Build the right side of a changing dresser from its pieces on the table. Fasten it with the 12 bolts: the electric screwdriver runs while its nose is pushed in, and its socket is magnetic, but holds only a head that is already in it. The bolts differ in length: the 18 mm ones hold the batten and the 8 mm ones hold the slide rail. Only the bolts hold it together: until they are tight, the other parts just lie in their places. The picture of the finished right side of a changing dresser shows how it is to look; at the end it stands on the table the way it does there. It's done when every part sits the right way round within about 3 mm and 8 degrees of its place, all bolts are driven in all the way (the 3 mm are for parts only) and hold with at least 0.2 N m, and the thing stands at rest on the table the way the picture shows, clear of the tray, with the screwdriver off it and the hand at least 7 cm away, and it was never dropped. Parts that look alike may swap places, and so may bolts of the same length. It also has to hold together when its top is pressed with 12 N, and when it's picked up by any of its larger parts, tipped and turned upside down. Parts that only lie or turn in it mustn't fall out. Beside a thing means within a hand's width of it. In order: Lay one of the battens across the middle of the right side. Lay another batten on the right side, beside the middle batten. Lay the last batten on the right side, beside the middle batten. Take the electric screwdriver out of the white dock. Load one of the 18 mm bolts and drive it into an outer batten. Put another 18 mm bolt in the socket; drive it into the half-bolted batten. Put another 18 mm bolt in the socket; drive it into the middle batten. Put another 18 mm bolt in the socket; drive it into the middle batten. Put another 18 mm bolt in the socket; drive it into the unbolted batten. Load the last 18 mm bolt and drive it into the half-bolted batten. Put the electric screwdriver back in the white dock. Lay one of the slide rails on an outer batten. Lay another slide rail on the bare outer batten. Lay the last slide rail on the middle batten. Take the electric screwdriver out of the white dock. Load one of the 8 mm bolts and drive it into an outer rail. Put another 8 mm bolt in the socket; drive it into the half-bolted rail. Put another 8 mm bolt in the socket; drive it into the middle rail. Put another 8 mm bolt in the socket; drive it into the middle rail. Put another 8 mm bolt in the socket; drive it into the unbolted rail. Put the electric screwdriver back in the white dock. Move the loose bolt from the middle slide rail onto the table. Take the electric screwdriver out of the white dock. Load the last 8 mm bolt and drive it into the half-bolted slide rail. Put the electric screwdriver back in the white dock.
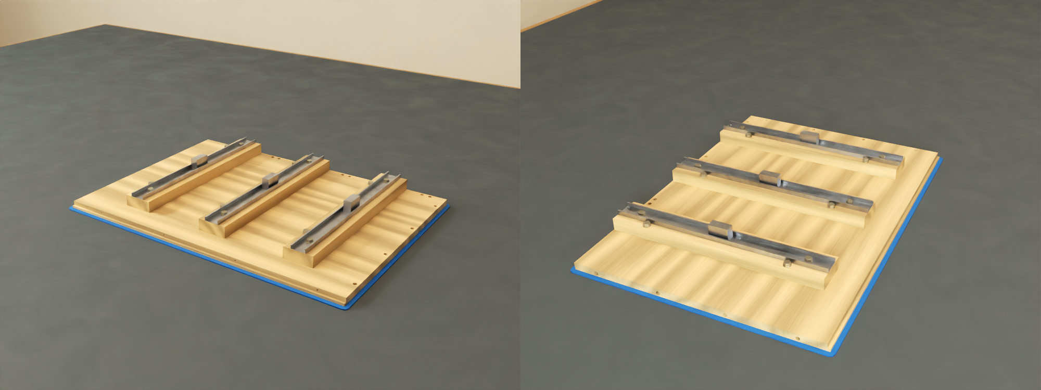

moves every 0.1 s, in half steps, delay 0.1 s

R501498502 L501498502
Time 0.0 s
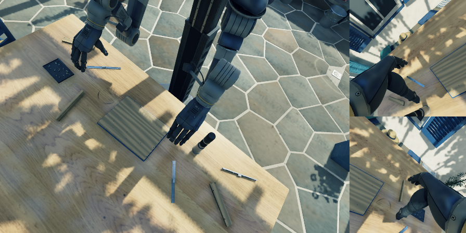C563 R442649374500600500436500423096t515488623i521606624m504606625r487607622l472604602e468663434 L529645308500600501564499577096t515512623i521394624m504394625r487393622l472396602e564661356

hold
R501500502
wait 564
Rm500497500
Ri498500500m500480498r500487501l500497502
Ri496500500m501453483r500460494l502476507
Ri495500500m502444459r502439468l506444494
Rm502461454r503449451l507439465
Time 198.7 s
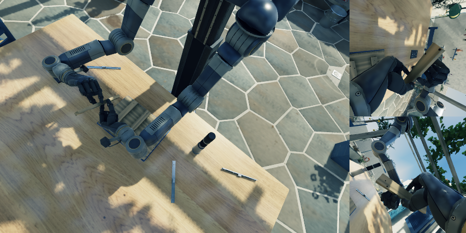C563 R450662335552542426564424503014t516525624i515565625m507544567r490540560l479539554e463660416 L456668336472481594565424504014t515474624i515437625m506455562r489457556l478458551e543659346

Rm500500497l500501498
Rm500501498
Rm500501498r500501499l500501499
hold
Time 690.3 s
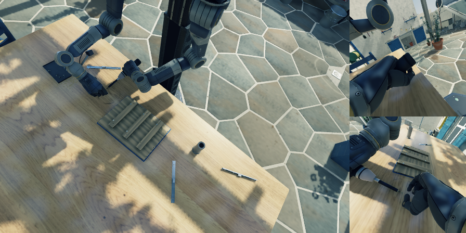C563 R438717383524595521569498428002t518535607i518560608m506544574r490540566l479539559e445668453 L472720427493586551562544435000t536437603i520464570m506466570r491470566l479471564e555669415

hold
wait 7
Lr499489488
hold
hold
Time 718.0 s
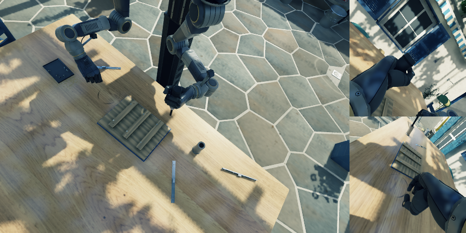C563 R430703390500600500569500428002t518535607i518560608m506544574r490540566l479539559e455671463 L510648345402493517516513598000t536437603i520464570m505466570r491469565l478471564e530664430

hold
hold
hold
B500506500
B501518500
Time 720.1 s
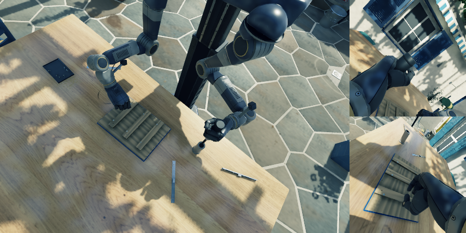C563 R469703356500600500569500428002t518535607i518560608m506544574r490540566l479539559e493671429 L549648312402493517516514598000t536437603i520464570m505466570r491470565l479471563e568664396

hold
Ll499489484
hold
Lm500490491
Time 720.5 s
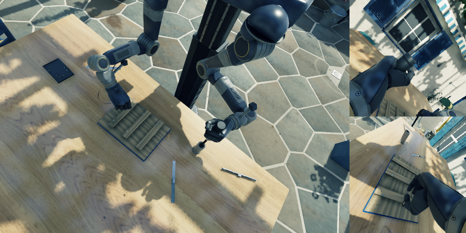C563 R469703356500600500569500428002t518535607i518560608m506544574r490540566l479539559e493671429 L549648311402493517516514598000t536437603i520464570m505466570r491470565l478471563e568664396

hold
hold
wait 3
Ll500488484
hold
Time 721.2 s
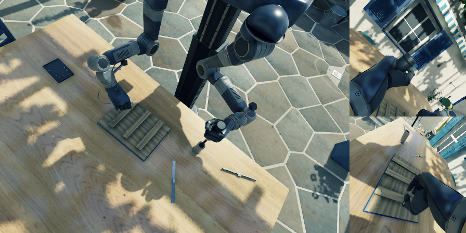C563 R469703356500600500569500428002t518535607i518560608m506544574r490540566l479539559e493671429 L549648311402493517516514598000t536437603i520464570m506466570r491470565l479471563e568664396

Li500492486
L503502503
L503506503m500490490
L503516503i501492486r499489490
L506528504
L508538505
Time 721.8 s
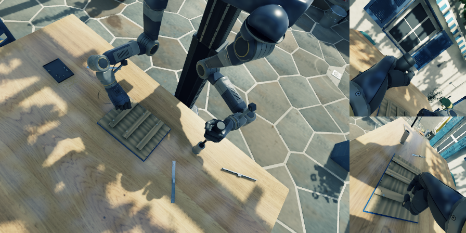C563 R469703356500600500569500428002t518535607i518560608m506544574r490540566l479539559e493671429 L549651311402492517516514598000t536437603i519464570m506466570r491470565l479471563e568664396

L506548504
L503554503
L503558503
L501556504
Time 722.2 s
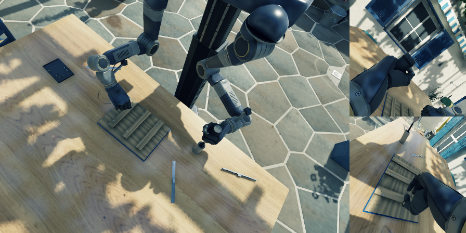C563 R469703356500600500569500428002t518535607i518560608m506544574r490540566l479539559e493671429 L551661312402492517516514598000t536437603i520464570m506466570r491470565l479471563e569664396

L499550503l499489484
L501542502
L501534502
L501526502
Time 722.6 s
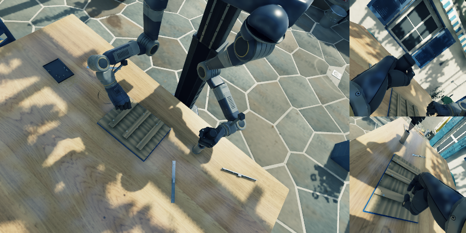C563 R469703356500600500569500428002t518535607i518560608m506544574r490540566l479539559e493671429 L551673312402492517516514598000t536437603i520464570m506466570r491470565l478471563e570665394

L501520502
L501514502
L501510502
L499506503
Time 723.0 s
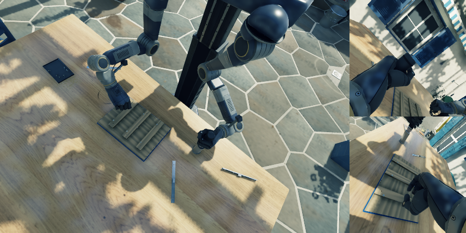C563 R469703356500600500569500428002t518535607i518560608m506544574r490540566l479539559e493671429 L551678312402493517516514598000t536437603i520464570m506466570r491470565l478471563e570666393

L498504501
hold
hold
hold
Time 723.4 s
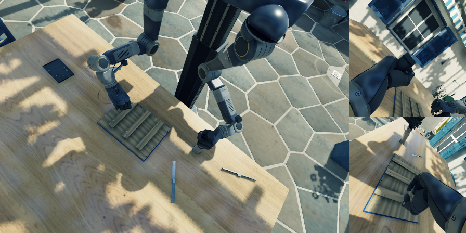C563 R469703356500600500569500428002t518535607i518560608m506544574r490540566l479539559e493671429 L551680312402494517516514598000t536437603i520464570m506466570r491470565l478471563e571666393

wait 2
L499500503i501496496m500496496r499495495l499493492
Lt499505506i500500510m500498501r499496497
Lt496523518i501492537m500492523r499498509l501497500
L498500501499502504500t488548523i503462554m499464548r498480542l499494521
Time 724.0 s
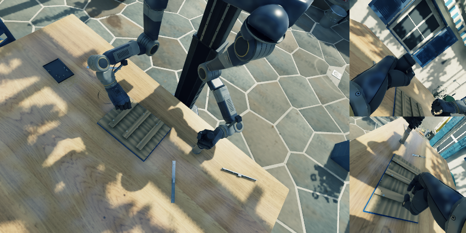C563 R469703356500600500569500428002t518535607i518560608m506544574r490540566l479539559e493671429 L551680312402494517516513598000t536438604i520464573m506466572r491469567l477470565e571666393

Lt482563514i505436543m499443549r496450554l496468541
Lt487545505i503443517m499439530r498429542l493434535
Lt490530497i498466498m500466508r499443514l496436516
Lt495514497i497487497m500483500l499462498
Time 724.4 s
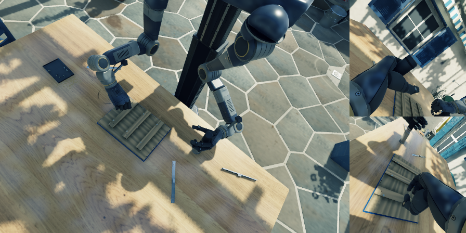C563 R469703356500600500569500428002t518535607i518560608m506544574r490540566l479539559e493671429 L551680312402493517516514598057t522491627i524415628m504423623r488439618l476453600e571666393

Lm500491499r500490498l501485494
Ll500493496
hold
hold
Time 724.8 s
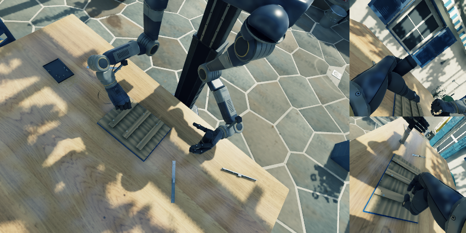C563 R469703356500600500569500428002t518535607i518560608m506544574r490540566l479539559e493671429 L551680312402493517516514598096t516511623i521396625m504394625r488394622l472398604e571666392

Lt500501500l500498499
hold
hold
hold
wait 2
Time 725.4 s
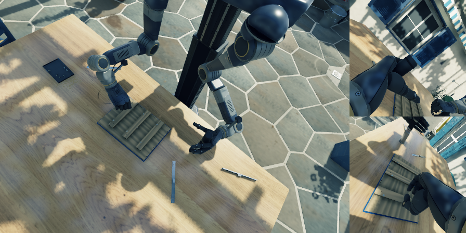C563 R469703356500600500569500428002t518535607i518560608m506544574r490540566l479539559e493671429 L551680312402493517516514598096t515512623i521396625m504393625r488394622l471396602e571666392

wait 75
L499498504
L503496503
L511492500500500500500
L521484499
L525470497
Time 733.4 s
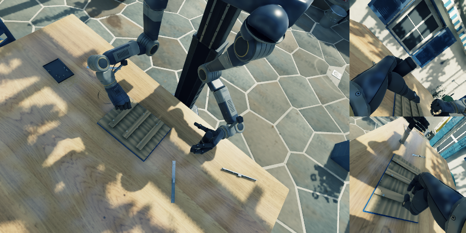C563 R469703356500600500569500428002t518535607i518560608m506544574r490540566l479539559e493671429 L553678312402493518517514598096t515512623i521396625m504393625r488394622l472396602e571666392

L522452496
L516432498
L511416500
L509408501
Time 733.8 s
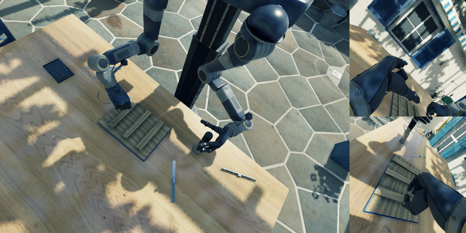C563 R469703356500600500569500428002t518535607i518560608m506544574r490540566l479539559e493671429 L557666311402493518516514598096t515512623i521396625m504393625r488394622l472396602e571667391

L509408501
L508414499
L508422499e498506484
L507438502
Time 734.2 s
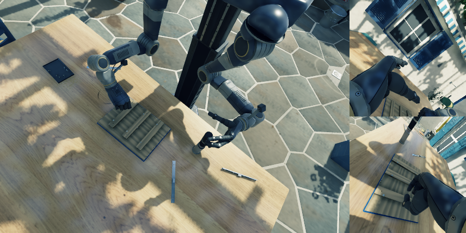C563 R469703356500600500569500428002t518535607i518560608m506544574r490540566l479539559e493671429 L558647310402493518516514598096t515512623i521396625m504393625r488394622l472396602e571667391

L505460502
L503478501
hold
hold
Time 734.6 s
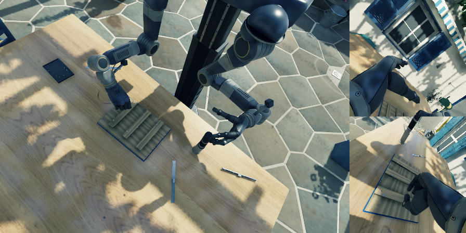C563 R469703356500600500569500428002t518535607i518560608m506544574r490540566l479539559e493671429 L559639310402493518516514598096t515512623i521396625m504393625r488394622l472396602e571668388

hold
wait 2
Li499498499m500505500
Li498498499m500529496r500518501l501505503
Li496498499m500554477r500549489l503531506
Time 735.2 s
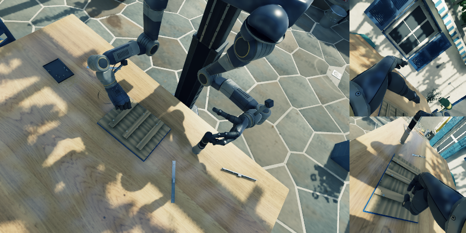C563 R469703356500600500569500428002t518535607i518560608m506544574r490540566l479539559e493671429 L559639310402493518516514598096t516512623i520397625m504397625r488394622l472396602e571668388

Li495497499m501553460r502563460l507560489
Lm503532455r502543449l506558461
Lr502517460l503532453
Lm500501489l501506469
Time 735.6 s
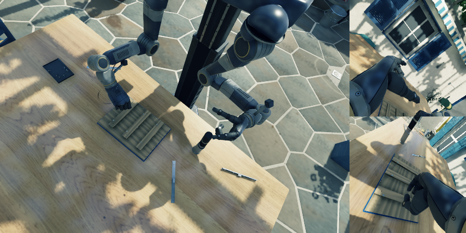C563 R469703356500600500569500428002t518535607i518560608m506544574r490540566l479539559e493671429 L559639310402493518516514598072t515512623i515395624m506456581r489459578l478461581e571668388

Lm500500497l501499491
Lr500500498l501500498
Rt500499500i500501501 Lr500500498l501500498
Rt500493507i498509510 Lr500500498
Rt500480516i497525517 Lr500500498
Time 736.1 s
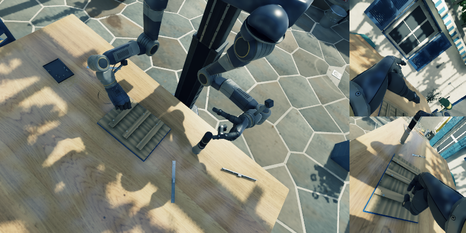C563 R469703356500600500569500428002t518535607i518560608m506544574r490540566l479539559e493671429 L559639310402493518516514598072t515512623i515394624m506456575r490460569l479462561e571668388

Rt501462516i497535514 Ll500499499
Rt500462509i499531506 Lr500499499
Rt498474502i500521499
Rt497488498
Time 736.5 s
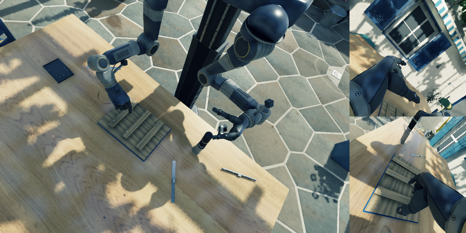C563 R469703356500600500569500428061t518495624i515599625m506544574r490540566l479539559e493671429 L559639310402493518516514598072t515512623i515394624m506456575r490460567l479461559e571668388

hold
hold
Rt499499500
hold
hold
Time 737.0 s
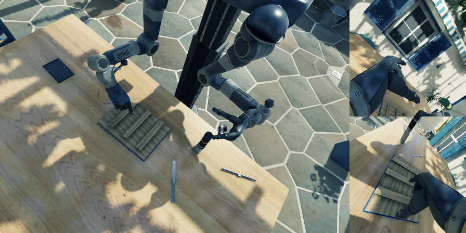C563 R469703356500600500569500428071t516488623i515604624m506544574r490540566l479539559e493671429 L559639310402493518516514598072t515512623i515394624m506456575r490460567l479461559e571668388

hold
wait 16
L501498497t500494502i500511502
L500498487499500496500t500488502i500518502
L498500471496502489500i500516501
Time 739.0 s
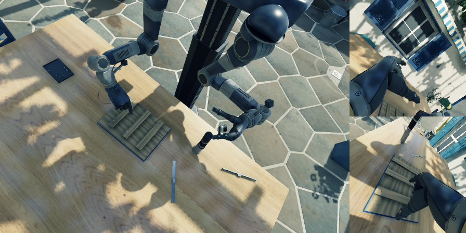C563 R469703356500600500569500428071t515488623i515604624m506544574r490540566l479539559e493671429 L559639310402493518516514598070t515511623i515397624m506456575r490460567l479461559e571668388

L498504448491504476500t500489500i500511500
L500510430485506465500t499491499i500511500
L508524423481508454500t500491499i500512500
L518536426481510447500t500490500i500511500
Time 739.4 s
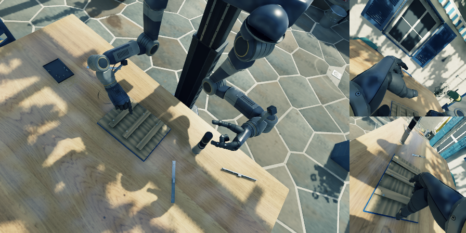C563 R469703356500600500569500428071t515488623i515604624m506544574r490540566l479539559e493671429 L559641299403511521522517596045t515496625i515416626m506456575r490460567l479461559e578671375

L526546435480510444500t500489500i500512500
L531554444478510444500t500489500i500511500
L535560451478510444500t500490500i500506500
L539564456478508444500t500490500i500504500
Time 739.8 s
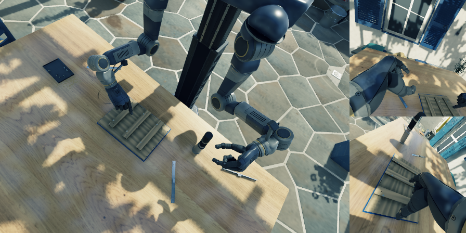C563 R469703356500600500569500428071t515488623i515604624m506544574r490540566l479539559e493671429 L564653284418552523538519590025t515484624i515431626m506456575r490460567l479461559e587670354

L544566463478508446500
L546570468480510445500t501490498i502514497m500500498r500500498l500500499
L547572477480510445500t502477493i504526490m500500497r500500497l500500497
L550572484478508446500t503473490i505528487m500500497r500500497
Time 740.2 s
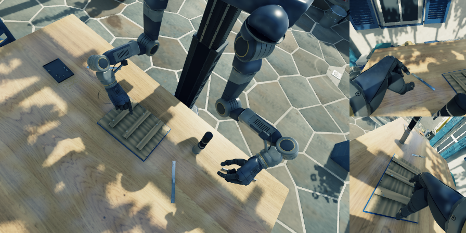C563 R469703356500600500569500428071t515488623i515604624m506544574r490540566l479539559e493671429 L575669274449584518552514584012t515473624i516437625m506456574r490460566l479461559e590669347

L554574489478508446500t499504502i498488503m500500502r500500501l500500501
L554576495479504448500m500500502l500500502
L557574505478494451500
L560570512479484452500l500500501
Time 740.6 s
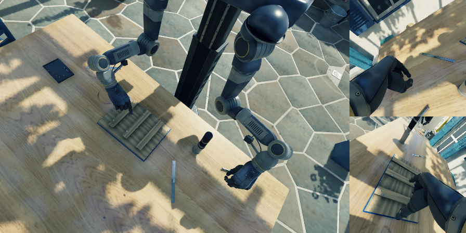C563 R469703356500600500569500428071t515488623i515604624m506544574r490540566l479539559e493671429 L588687270487599505560504580003t516467623i516441624m506456574r490460565l478461558e589670352

L561566523478472457500
L563560533478464463500
L560550542480466469500
L552538543482472475500
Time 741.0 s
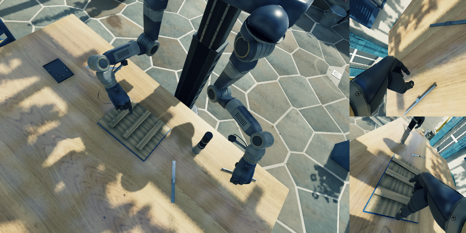C563 R469703356500600500569500428071t515488623i515604624m506544574r490540566l479539559e493671429 L603702274520597491545499589010t515471624i515436625m506456574r490460566l478461559e581672370

L538524533488482485500
L523514522494490494500
L510506511497496497500
hold
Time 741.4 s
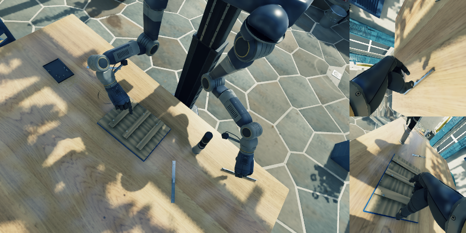C563 R469703356500600500569500428071t515488623i515604624m506544574r490540566l479539559e493671429 L612708281534593486531502595010t515471625i515436625m506456574r490460566l478461559e575670382

hold
hold
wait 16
L501502502
L501512502
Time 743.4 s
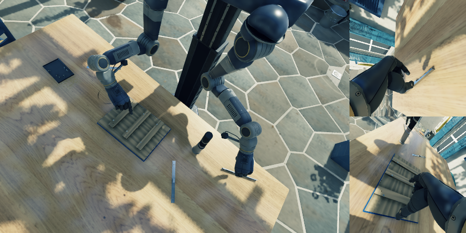C563 R469703356500600500569500428071t515488623i515604624m506544574r490540566l479539559e493671429 L613708281535593486531503595010t515471625i515436625m506456574r490460566l478461559e575670382

L501524502
L501540504
L501548504
L501542502e493500498
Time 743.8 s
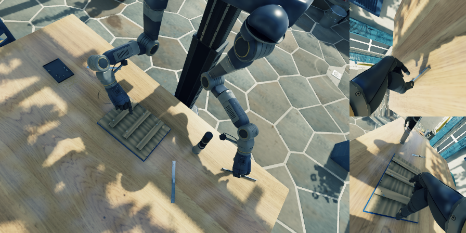C563 R469703356500600500569500428071t515488623i515604624m506544574r490540566l479539559e493671429 L613715282535593486531502595010t515471625i515436625m506456574r490460566l478461559e575670383

L500530500
L500518500
L498508501500500500500
L501502502
